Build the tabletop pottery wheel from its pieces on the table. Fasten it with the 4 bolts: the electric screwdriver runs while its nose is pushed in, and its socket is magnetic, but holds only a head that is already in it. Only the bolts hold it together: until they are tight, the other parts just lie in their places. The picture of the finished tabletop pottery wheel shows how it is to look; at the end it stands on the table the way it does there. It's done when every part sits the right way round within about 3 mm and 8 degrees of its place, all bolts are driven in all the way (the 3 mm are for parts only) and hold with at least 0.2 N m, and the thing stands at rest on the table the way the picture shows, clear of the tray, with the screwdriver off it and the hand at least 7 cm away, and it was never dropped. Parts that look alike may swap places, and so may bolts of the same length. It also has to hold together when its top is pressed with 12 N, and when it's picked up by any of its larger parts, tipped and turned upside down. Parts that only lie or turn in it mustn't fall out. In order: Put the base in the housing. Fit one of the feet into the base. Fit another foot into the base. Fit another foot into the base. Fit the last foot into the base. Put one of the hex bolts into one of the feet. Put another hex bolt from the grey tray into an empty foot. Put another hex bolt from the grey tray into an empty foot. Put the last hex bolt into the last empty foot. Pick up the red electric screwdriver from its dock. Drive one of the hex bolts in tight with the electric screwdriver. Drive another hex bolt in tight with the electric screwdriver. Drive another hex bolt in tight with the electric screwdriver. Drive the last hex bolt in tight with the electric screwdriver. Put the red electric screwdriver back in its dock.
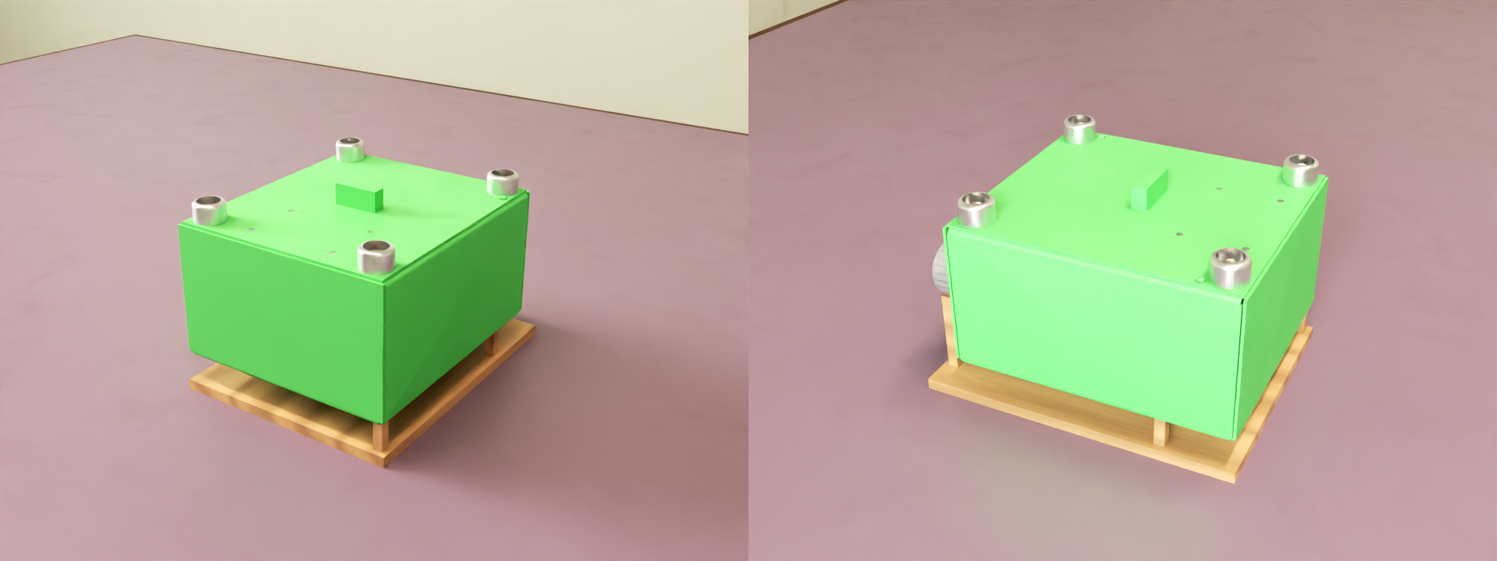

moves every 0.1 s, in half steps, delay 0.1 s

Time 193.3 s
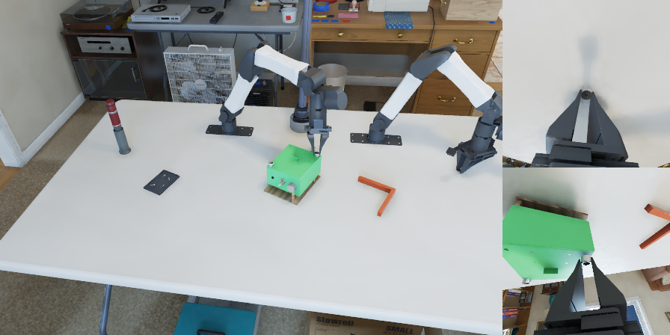C540 R543719526500589455598492484017 L676744528506600500470502595017

R502490506500496498500
R500498502
R500506500502498500500
R500510502502498502500
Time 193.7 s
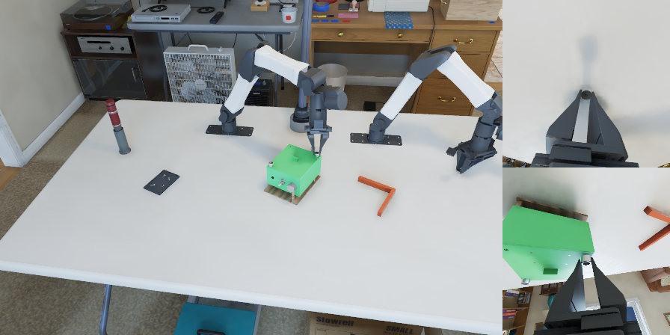C540 R544719526500589455599492485017 L676744528506600500470502595017

hold
R500508500502500502500
hold
hold
hold
R500508502
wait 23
R500506500502500500500
R500500502500502498500
R502498504
hold
R500504500
R500510500502500502500
R500512502
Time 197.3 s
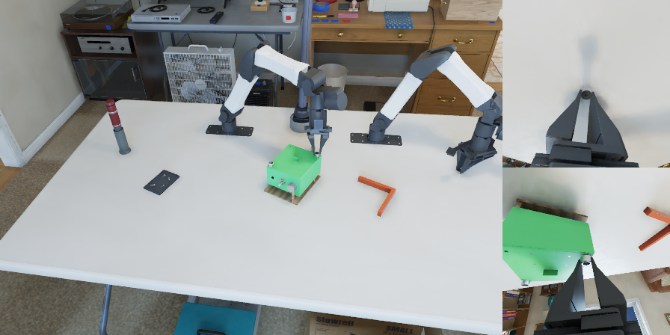C540 R544719527500590456598492485017 L676744528506600500470502595017

R500512502502500502500
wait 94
R500512500502500502515
R500508500 L496490500500500500500
R502500502500500500500 L496460496498502498500
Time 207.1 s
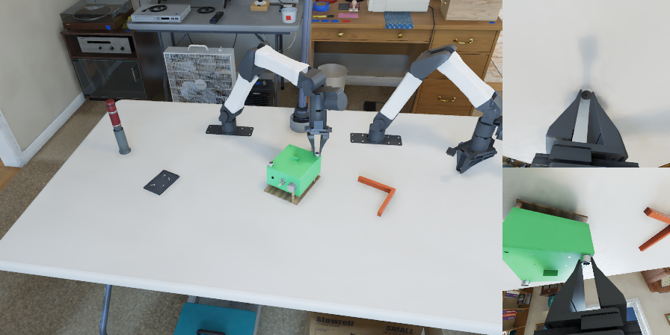C540 R544720526500590456598492485026 L676744528505600500470502595017

R500496502 L483434481489512493500
L467414454477524486500
R500498500 L444412428464536479500
L421426414458542479500
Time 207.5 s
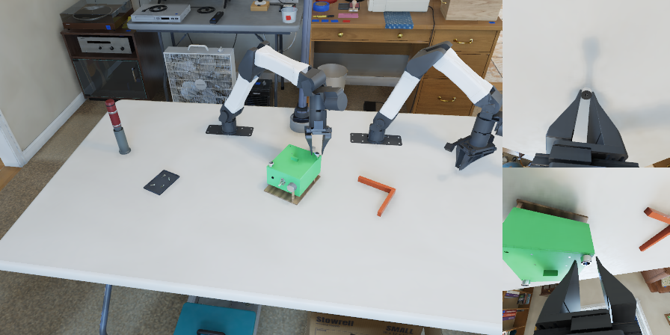C540 R544720527500590456599492485032 L673737525507600495475506597017

R500490500 L399444413459544483500
R498478498502500500500 L390456418459542487500
R492458499512504495500 L382458427459540489500
R480440497527508484500 L381458433461538491500
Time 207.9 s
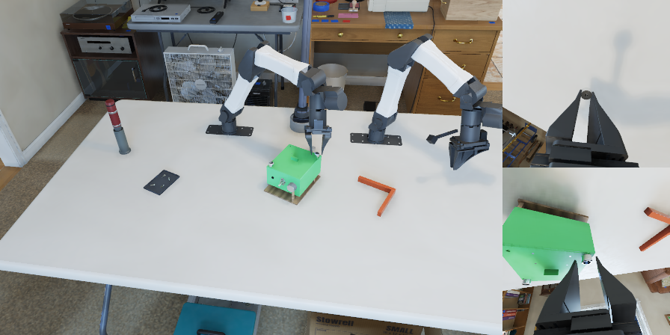C540 R543719527500590456599493484032 L658726510514594469501531595017

R465440493542514473500 L379460439461538493500
R453448491554518466500 L376464445464538497500
R451448492555522458500 L370466456466536499500
R449438494550524448500 L363466464466536501500
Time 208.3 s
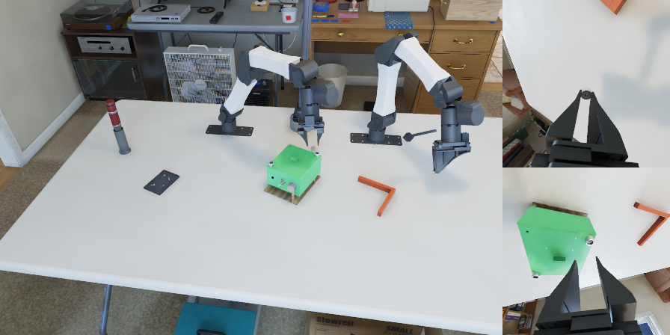C540 R539708526510596474596483476032 L638720500508585447523550583017

R451436494544528443500 L362464474466534501500
R453442491544530441500 L362466480468534500500
R451442492542532439500 L363466490468534502500
R451440490540532439500 L363468498468534504500
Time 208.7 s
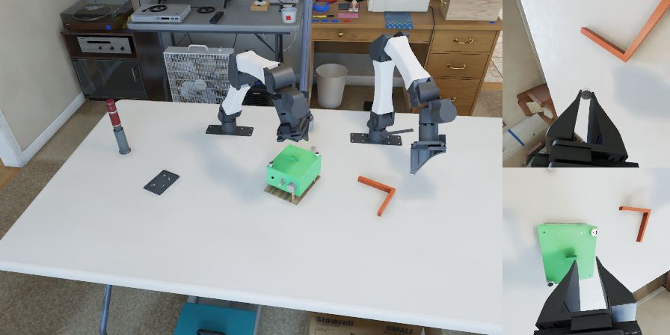C540 R530700524537593499582466454032 L615714494496573432538564567017

R451436488535534437500 L364466510468536504500
R450438482533532437500 L367464520468536506500
R450444482532530439500 L366462528468538506500
R454448479528528442500 L366462534467538509500
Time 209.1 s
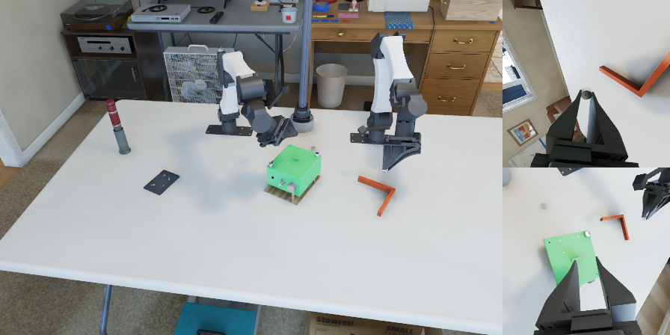C540 R522692522568573510558455431032 L592709495479560423549575545017

R465452483522526446500 L367462542467542511500
R477462486515522455500 L369460550465546511500
R495476490509516465500 L372456558463550513500
R516488497506510475500 L374452564463552515500
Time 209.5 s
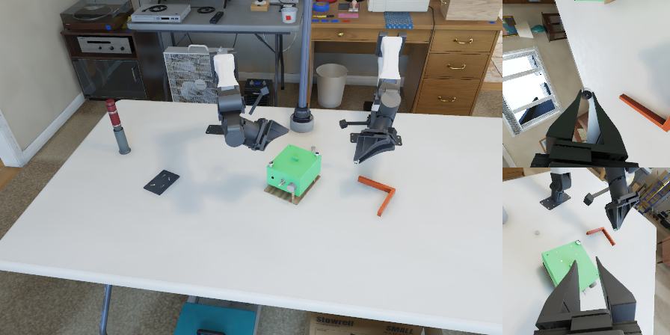C540 R516685519588547508532454418032 L569703501457544421552583518017

R524496500503506484500 L381454569461556517500
R526502504501502492500 L385456573461560517500
R521502506 L393458574459564519500
L397456576459566521500
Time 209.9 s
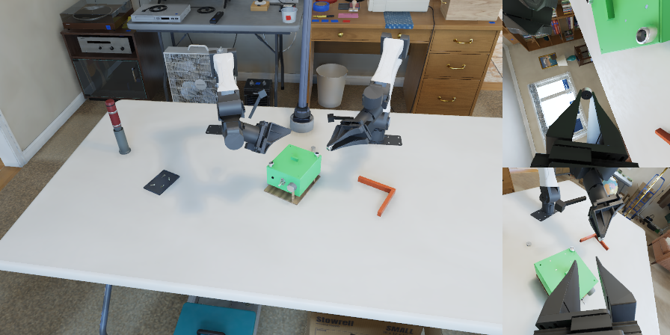C540 R519686518593537505524454415032 L549695512431522431545588483017

R506494506498500498500 L405458565463562521500
R502490504 L411458549469552518500
L424466524479536514500
L438470503487518509500
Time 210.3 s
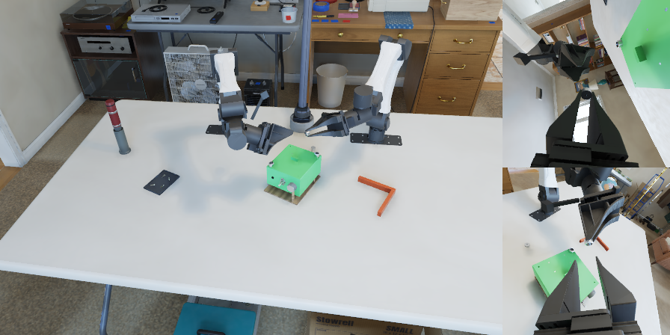C540 R520687518593537505523454415032 L532688522410500457523585452017

L457478493
L475486494494502504500
hold
L492490497
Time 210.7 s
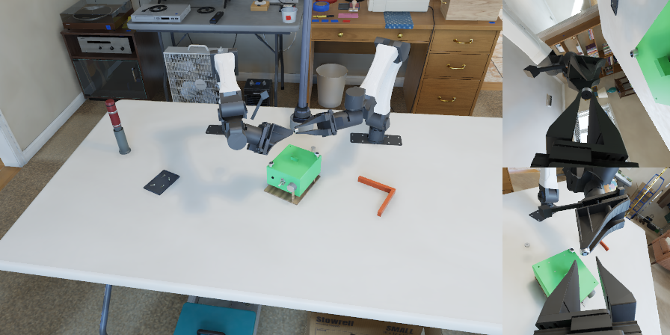C540 R520687518593537505524454415032 L525685523407495464516583447017

hold
hold
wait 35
R507492508
R515496511498498500500
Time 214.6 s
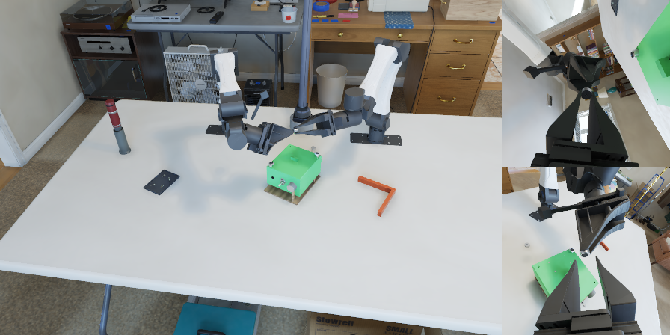C540 R520686518593537505524454415032 L524685523407495464516583447017

R521498514
R523500514
R517500513
R511498509
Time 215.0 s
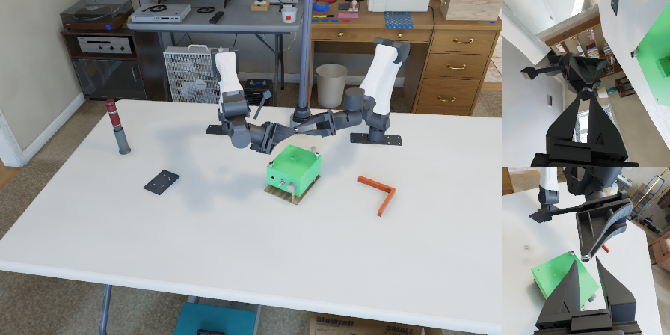C540 R522687520593537506524453415032 L524685523407495464516583447017

R504496506498500502483
hold
R500492504498500500500
R500492506496500500497
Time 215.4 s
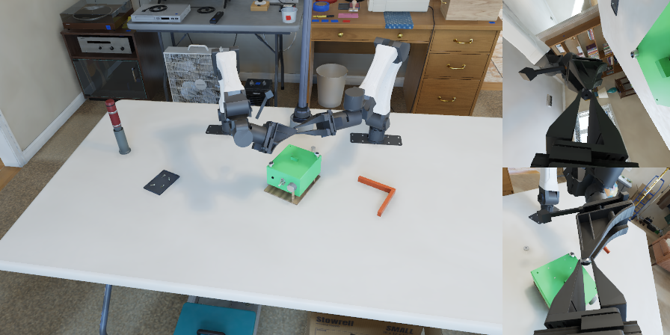C540 R524687520593537506524454415017 L524685523407495465516583447017

R500492506
R498492504
hold
R500490506
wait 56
R500492504498500500500
hold
hold
hold
hold
hold
hold
hold
hold
hold
hold
hold
hold
hold
hold
L496492496498500502515
R498496502 L500494498
R498498500500500500500 L500496500498500500500
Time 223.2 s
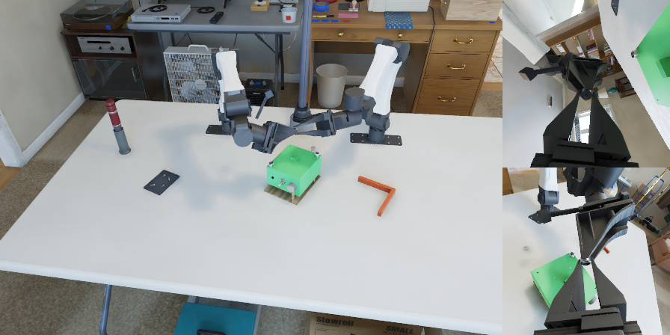C540 R523687520593537506524453415017 L524685523407495465516583447032

L500498500
hold
R500498500
L502498502
L519502507500500498500
R498500498 L537504513498500496500
R485506491498500504500 L567506511487496483500
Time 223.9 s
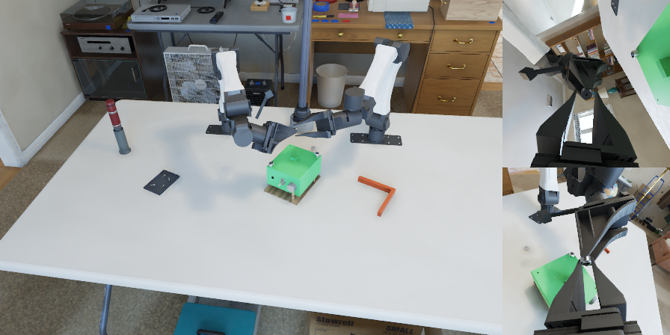C540 R523687520593537506524453415017 L525685523407495464516583447032

R473512490495498512500 L589506503472492470500
R476524502486490529500 L592510495463492457500
R488532521477480546500 L588520491460494447500
R497532536468476557500 L581520484460498443500
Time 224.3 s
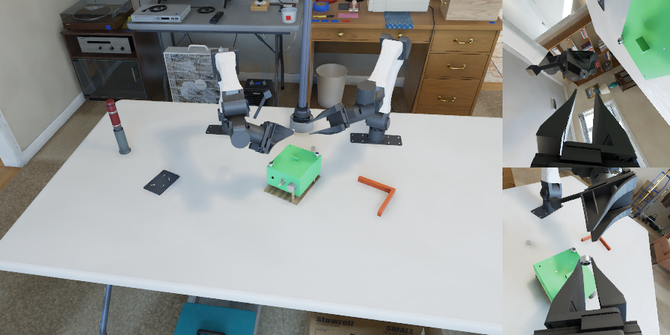C540 R521688520590543506528452417017 L537685523408503461529572437032

R501530544464474561500 L581510480458502443500
R504534548461474563500 L581504480458506445500
R504534548456474561500 L581506480460510447500
R504530548452474560500 L581508482462516449500
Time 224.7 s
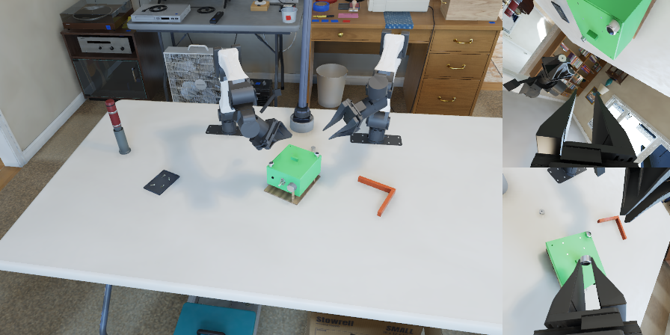C540 R521697526566575506559454434017 L553691519414528457551538423032

R505532546452476558500 L581508484466518452500
R505536546452478558500 L575508484471520456500
R505540542450478556500 L567508487475520462500
R501542540448480554500 L551508490482516473500
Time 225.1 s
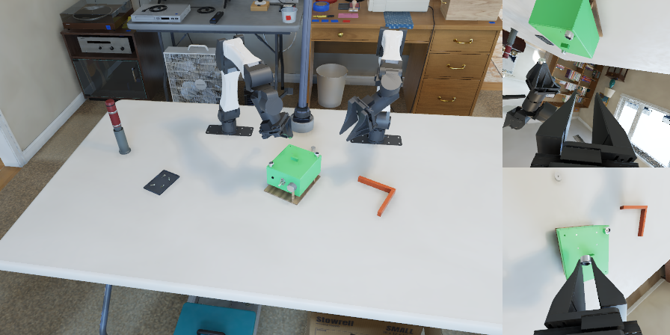C540 R522702533540591492579461453017 L565693516419541458550510414032

R499542536448484552500 L536504495489512483500
R497538534449486546500 L520502497493508490500
R498536530457488539500 L508500497
R500540522468490532500
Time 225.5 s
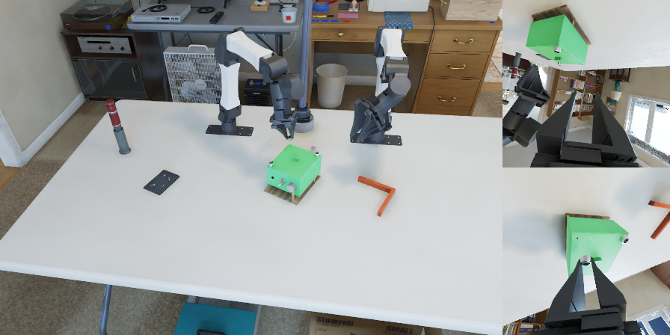C540 R522710539513593467593477472017 L572694515422548460544497410032

R501546514480494528500
R501542508492496521500 L500498500
R500536502499498514500
R502530500
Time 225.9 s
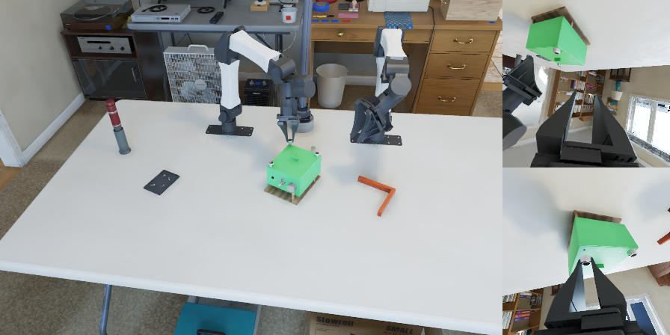C540 R522717542499589454597490479017 L572695515422549460543496410032

R500524502502500506500
hold
hold
hold
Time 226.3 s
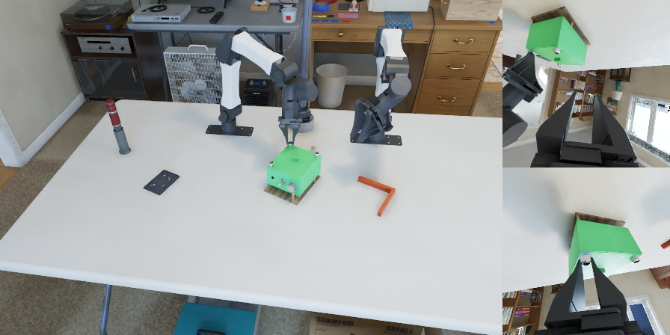C540 R522719542497589455597492479017 L572695515422549460543496410032

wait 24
R500508500500502502500
R500504498500504500500
R498502498
hold
R500506500500502502500
R500512500502502502500
R498514498502502504500
R500516500
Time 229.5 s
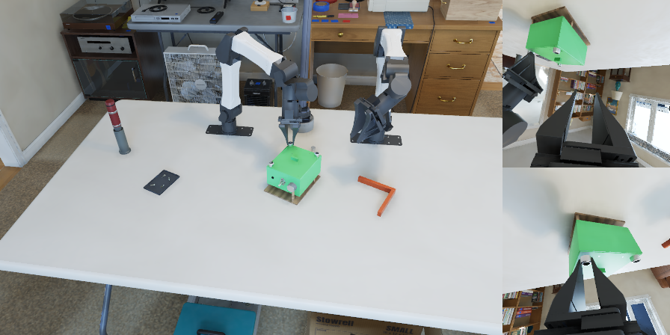C540 R522719542497589455597492478017 L572695515422549460543496410032

R498514500502500504500 L498500500
hold
hold
hold
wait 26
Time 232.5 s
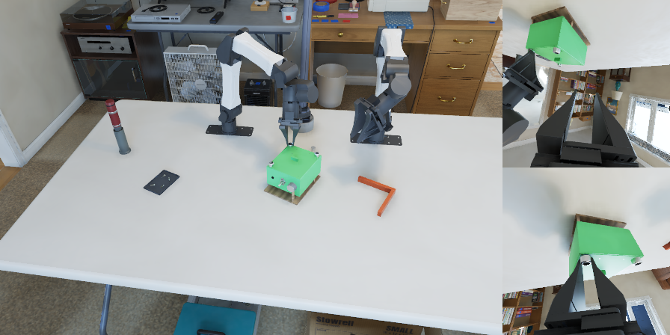C540 R522720541496589455597493477017 L572694515422549461543496410032

hold
R498508500
R498504498500502502500
R498500498498502500500
R498500498
hold
R498504500500500502500
R498506500
R498508500502500502500
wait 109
R500504500500500502515
R500498500500500500500
R498496498
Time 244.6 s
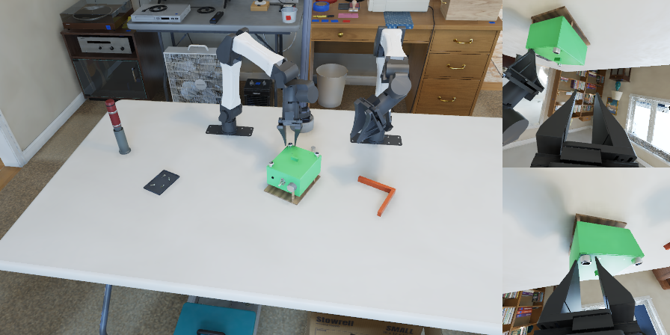C540 R522720542496589455597493477032 L572694515422549461543496410032

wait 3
R500484500500500498500
R500464500498500498500
R506448506500494500500
R517444513506482502500
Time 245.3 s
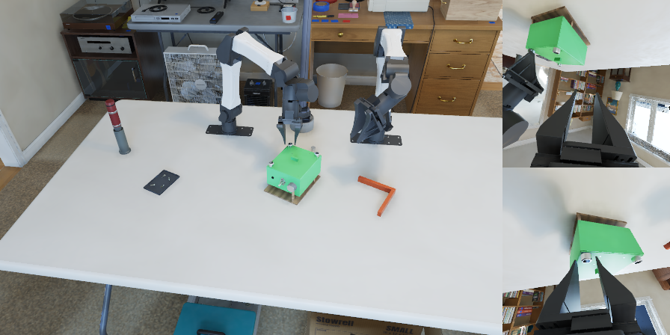C540 R522718542496590456597494478032 L572694515422549461543496410032

R530460526513464507500
R543494541521446510500
R552528552523434512500
R556546556525426514500
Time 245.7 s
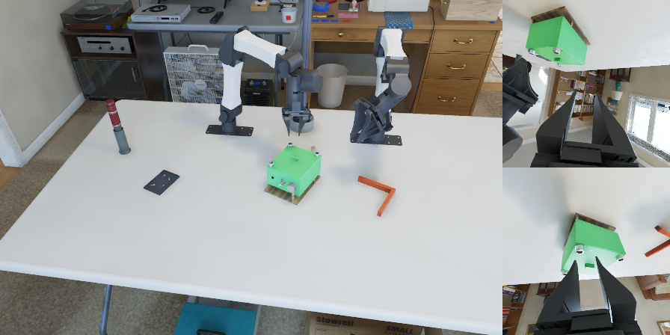C540 R527712546501592462600498498032 L572694515422549461543496410032

R558548558525424512500
R558546556523424510500
R557546560525424508500
R557546564525424508500
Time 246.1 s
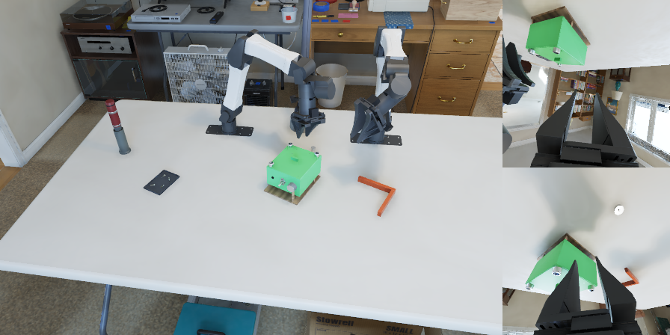C540 R535721556507597478591503541032 L572694515422549461543496410032

R553548564525426506500
R549550565525426506500
R540554557525436508500
R531560546523448510500
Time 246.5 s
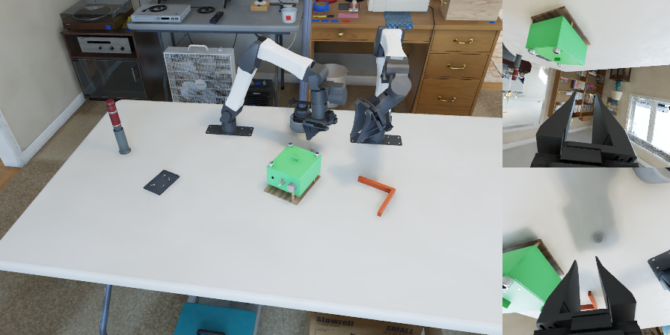C540 R543729567509599495566498575032 L572694515422549461543496410032

R520560533519464513500
R508550521513480513500
R503534512509490509500
R500520506504496506500
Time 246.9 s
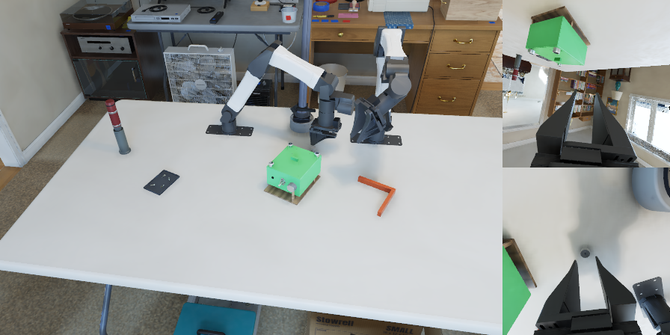C540 R546738572502600506551494586032 L572694515422549461543496410032

hold
hold
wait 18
R502518500502500502500
R500534496
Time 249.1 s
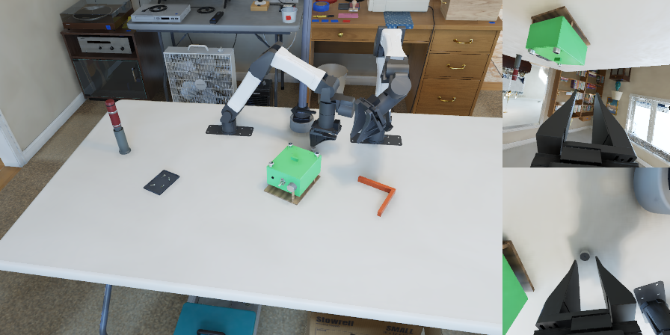C540 R546739572501600507551494586032 L572694515422549461543496410032

R498544496504500502500
R492544501
R492532501
R494522500502500502483
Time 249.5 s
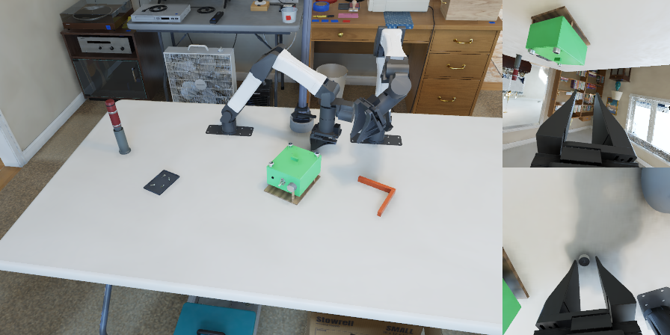C540 R546744571501600507551493586032 L572694515422549461543496410032

hold
R494512500
hold
R496510500
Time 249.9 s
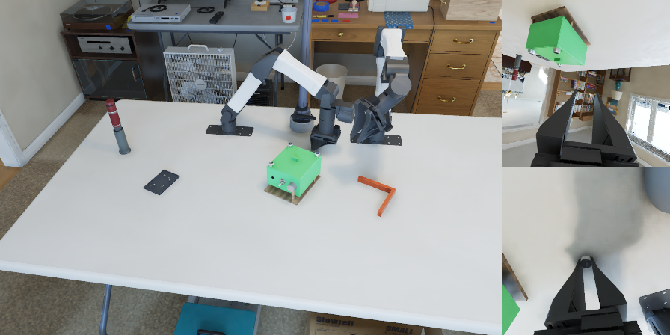C540 R546745571501600507551493586017 L572694515422549461543496410032

R496510500502500502497
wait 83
L500500500
hold
hold
hold
hold
hold
R496508500
R498488498500502500500 L492498501508500503500
R502460494500504496500 L482498503519500507500
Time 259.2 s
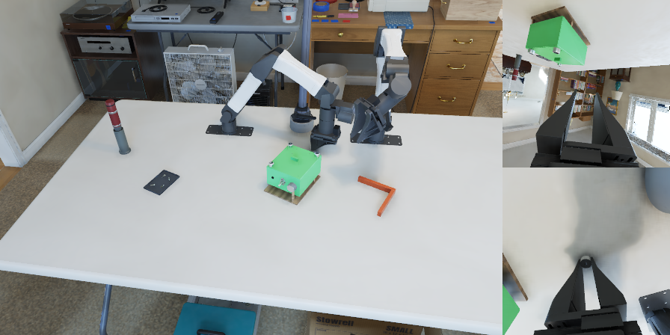C540 R546745571501600507551493586017 L572694515422549461543496410032

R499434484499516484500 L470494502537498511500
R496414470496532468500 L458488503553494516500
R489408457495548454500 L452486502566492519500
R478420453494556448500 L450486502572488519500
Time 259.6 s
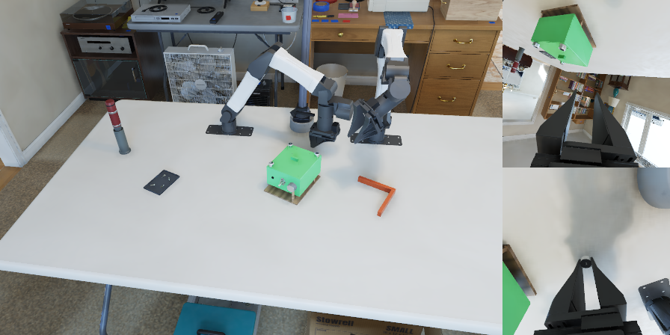C540 R545736568511599506559489580017 L567694515420551469545519413032

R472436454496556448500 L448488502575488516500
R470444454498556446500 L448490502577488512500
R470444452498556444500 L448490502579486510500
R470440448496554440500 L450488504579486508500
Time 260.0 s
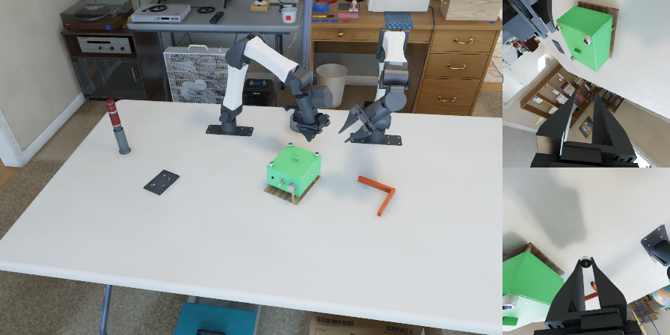C540 R542726560538593497575472561018 L560693515417553484548553430032

R470436444493552438500 L450488504579484506500
R470434442493550438500 L452488504577484504500
R466432442491548436500 L452488504578484502500
R462430443489544435500 L452488506578484500500
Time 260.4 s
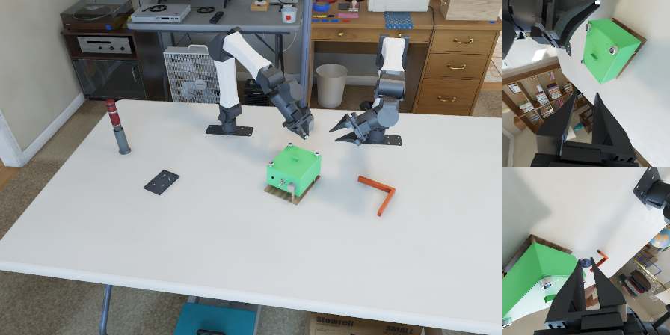C540 R537716551563574478576447537017 L552691515416554500550579465032

R455426441487542433500 L452488506580484498500
R453422437483538431500 L454486505578484494500
R449422430481534431500 L452486504580484492500
R444428424477530434500 L450486502577484490500
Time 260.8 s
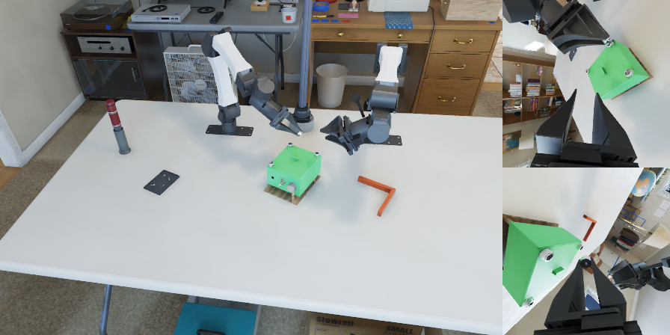C540 R530704540578544456558422524017 L545690516416552515553585507032

R452434423476524444500 L452488502573486491500
R468436426474516454500 L452490504567486489500
R495456438480508469500 L456496507555488490500
R515482457 L461502509545492491500
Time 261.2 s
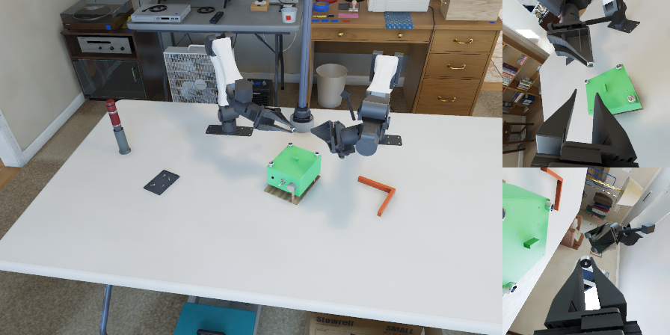C540 R523691527579508440532410530017 L537688516417547528555570546032

R516500475 L461502513532494496500
R511498485 L461500515522496498500
R508492493498500498500 L465504517514498499500
R506490496498500498500 L471510518508498497500
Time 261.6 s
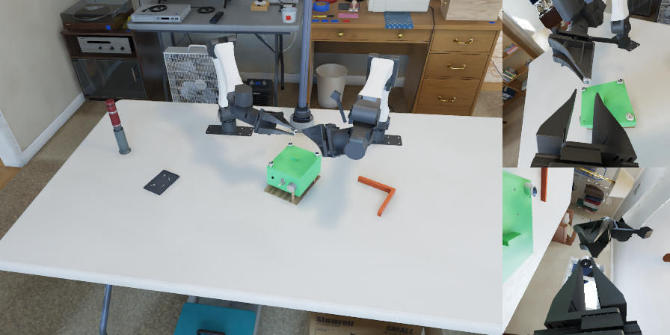C540 R524690522579502438527409532017 L531688518417545534555557561032

L479506516
hold
hold
hold
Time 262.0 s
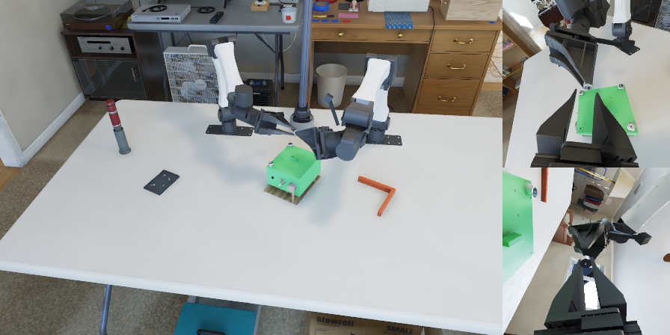C540 R524690522579502438527409531017 L527690520417544535556553564032

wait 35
L498494506
L495498508
L491498511
L487498513498498500500
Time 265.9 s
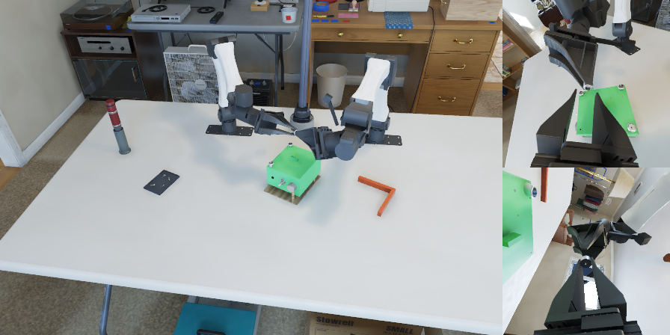C540 R524690522579502438527409532017 L526691520417544535555553564032

L487498513
L487500513
L491500511
hold
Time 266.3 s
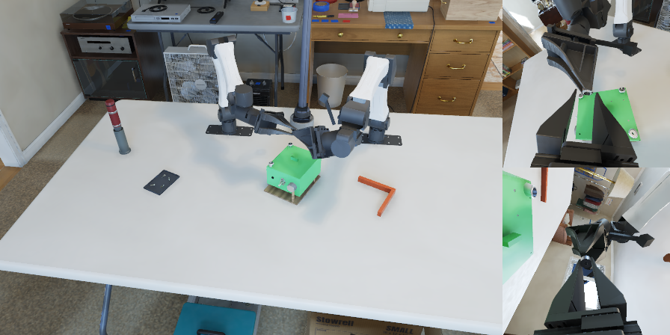C540 R524690522579502438527409532017 L524691522417544534555553564032

L498496504498500500483
L500494504
L500492504498500502500
hold
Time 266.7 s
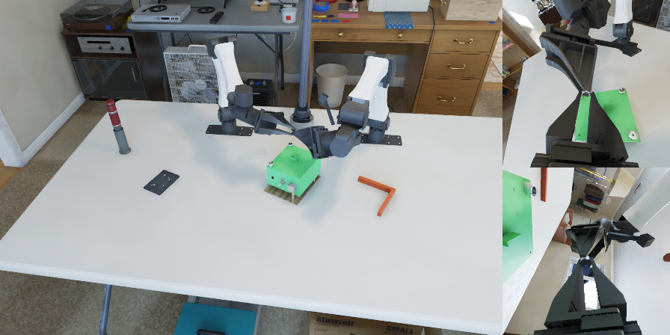C540 R524690522579502438527409532017 L524691522417544534555553565017

hold
L500492504498500502497
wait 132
R502494498498500500515 L498494502
R500498500500500500500 L500496498
R498500502 L500498498
L498498498500500500500
